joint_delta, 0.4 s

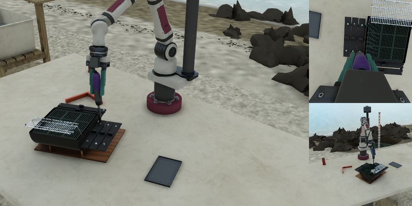R joints 8 12 109 -4 56 -55, 400 -18 227, 23 12 -97, 43 -90 -1, 29. Camera 1178 902 839, -68 -55 -49, -64 77 1

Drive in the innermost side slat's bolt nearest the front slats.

R500504508507485501471
